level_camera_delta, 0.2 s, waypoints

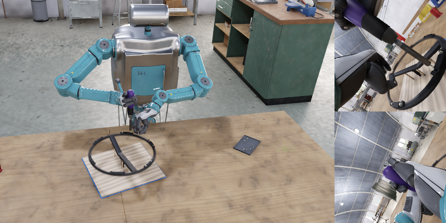R -82 779 1394, 88 -40 -25, -28 -1 -96, 0, tips 66 96 78, 21 30 77, 5 27 63. L -86 946 1326, -13 82 -56, 52 54 67, 4, tips 18 -33 107, 18 -61 108, 7 -43 75. Base. Camera 1093, 3 52 85, 100 -5 0

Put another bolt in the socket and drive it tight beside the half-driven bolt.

R502505500500500501500t498500502i501501489m501505494 L500500500500500500501t500500500i501500500m500500500 B500500500
